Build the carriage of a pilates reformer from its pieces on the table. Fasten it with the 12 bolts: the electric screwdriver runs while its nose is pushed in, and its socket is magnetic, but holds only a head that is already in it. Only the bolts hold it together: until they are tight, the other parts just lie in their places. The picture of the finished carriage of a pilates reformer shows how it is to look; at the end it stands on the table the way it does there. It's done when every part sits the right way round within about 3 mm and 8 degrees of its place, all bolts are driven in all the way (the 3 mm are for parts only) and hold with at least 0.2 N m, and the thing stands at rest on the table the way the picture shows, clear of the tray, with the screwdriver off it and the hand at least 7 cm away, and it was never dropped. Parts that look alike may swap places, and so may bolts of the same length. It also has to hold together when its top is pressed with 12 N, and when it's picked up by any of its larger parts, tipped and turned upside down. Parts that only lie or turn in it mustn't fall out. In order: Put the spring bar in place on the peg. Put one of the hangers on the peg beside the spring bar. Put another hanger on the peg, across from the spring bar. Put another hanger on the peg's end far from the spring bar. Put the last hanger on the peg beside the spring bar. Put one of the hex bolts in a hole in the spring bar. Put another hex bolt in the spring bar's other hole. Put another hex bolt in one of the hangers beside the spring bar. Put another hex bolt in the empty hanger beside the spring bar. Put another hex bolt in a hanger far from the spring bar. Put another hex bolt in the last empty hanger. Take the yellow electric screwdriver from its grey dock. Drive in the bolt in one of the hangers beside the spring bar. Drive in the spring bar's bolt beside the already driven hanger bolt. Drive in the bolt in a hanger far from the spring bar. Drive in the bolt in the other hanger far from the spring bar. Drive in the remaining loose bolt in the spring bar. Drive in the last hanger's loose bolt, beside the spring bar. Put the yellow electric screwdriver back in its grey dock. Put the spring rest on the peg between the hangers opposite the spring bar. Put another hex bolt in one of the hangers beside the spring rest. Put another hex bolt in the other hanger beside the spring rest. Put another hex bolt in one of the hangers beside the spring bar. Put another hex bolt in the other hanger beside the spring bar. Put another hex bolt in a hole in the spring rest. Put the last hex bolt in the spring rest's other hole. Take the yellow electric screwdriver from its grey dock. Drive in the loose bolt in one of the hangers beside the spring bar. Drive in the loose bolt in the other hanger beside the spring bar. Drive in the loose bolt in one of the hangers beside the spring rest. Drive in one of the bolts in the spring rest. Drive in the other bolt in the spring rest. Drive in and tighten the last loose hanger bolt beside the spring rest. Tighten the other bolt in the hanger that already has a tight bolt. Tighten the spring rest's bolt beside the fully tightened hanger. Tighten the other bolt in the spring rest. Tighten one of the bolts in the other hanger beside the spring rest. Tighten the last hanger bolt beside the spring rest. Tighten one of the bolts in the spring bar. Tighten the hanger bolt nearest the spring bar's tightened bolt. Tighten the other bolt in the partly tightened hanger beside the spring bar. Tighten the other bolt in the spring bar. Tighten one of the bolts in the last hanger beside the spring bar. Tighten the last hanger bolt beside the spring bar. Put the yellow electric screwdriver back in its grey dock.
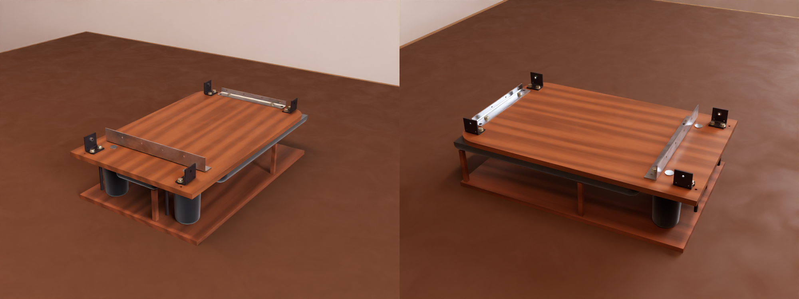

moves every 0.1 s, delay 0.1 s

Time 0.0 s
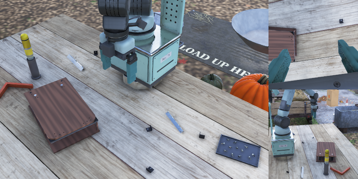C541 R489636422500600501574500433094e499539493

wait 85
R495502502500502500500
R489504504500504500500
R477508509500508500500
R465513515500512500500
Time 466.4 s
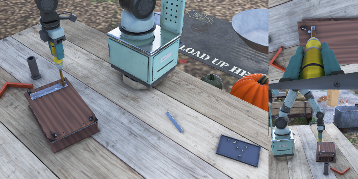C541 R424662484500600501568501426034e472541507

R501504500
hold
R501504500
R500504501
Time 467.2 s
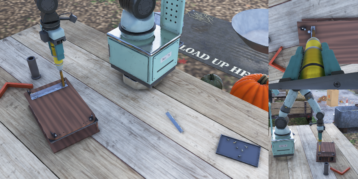C541 R424663484500600500568500426034e472541507

R501503500
hold
hold
R500503501
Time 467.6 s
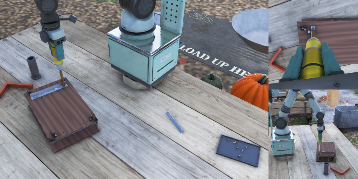C541 R424663484500600501568501426034e472541507

hold
R500501500
R501500500
R501499500
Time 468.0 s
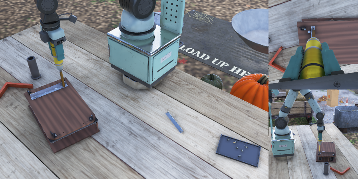C541 R424663484500600501568500426034e472541507

R500499501
hold
hold
hold
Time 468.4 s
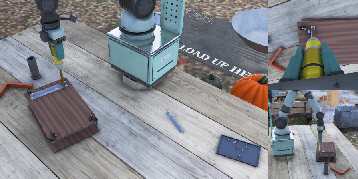C541 R424662484500600501568500426034e472541507

hold
hold
hold
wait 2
R500499500
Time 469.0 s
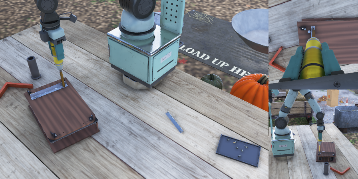C541 R424662484500600501568500426034e472541507

R500497500
R500494500
R500491500
R500488500
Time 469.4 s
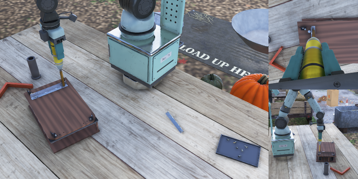C541 R424661484500600501568501426034e472541508

R499485500
R498485501
R496488503500500499500
R495493506
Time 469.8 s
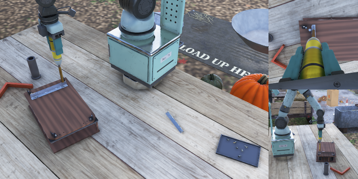C541 R424656485500600501568501426034e475539510

R494497508
R495500507
R495503506
R497506505
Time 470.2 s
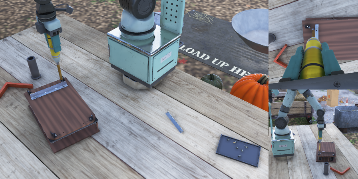C541 R422655487501600501568500426034e475539511

R499510503
R500510501
R500508500
R500504500
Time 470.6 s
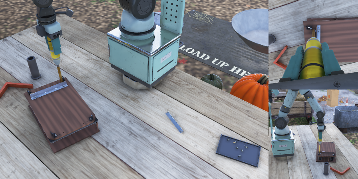C541 R421659488501600501568500426034e472540510

hold
hold
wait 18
R500500502
R500500506
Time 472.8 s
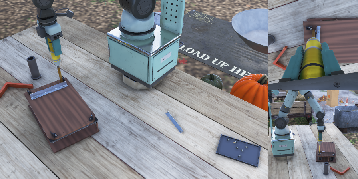C541 R421660488501600501568500426034e471540509

R500500508
R500500507
R500500504
hold
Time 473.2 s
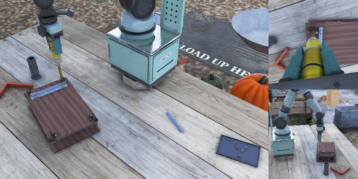C541 R421661491501600501568500426034e471540510

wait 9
R500500500
R500501500
hold
R500501500
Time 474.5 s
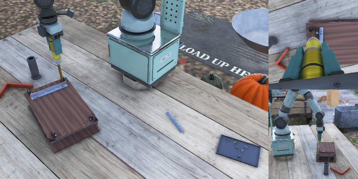C541 R421661491501600501568500426034e471540510

R501502500500500500500
R502504500
R502505500
R501506500
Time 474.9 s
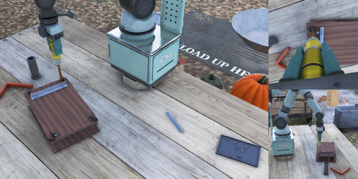C541 R421662491500600502568502426034e471540510

hold
hold
R502504500
hold
hold
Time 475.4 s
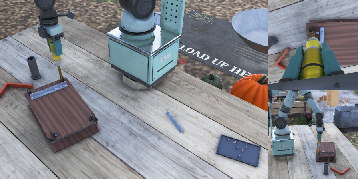C541 R421662491500600502568501426034e471541509

hold
R501504500499500499500
R501505500
hold
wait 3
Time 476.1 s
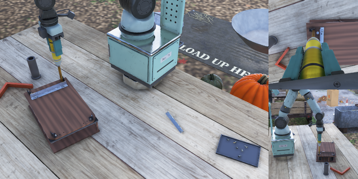C541 R421662491500600502567501426034e471541509

R502503500
R502502500
R501501500
R501501500
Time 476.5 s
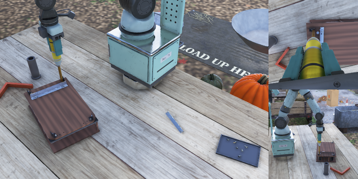C541 R421662491499600502567502426034e471540510

R501501500
hold
hold
hold
hold
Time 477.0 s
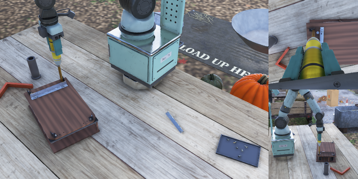C541 R421662491500600502567501426034e471540510

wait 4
R501499500
R501497500
R500497499
R498496498
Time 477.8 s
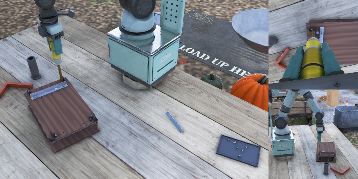C541 R421661491500600501568501426034e472540510

R496495496
R495496494
R496498494
R498500496
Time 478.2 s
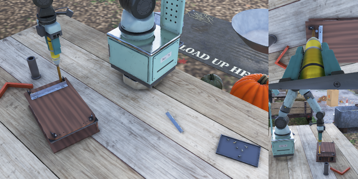C541 R420660490500600501568500426034e471540510

hold
hold
hold
hold
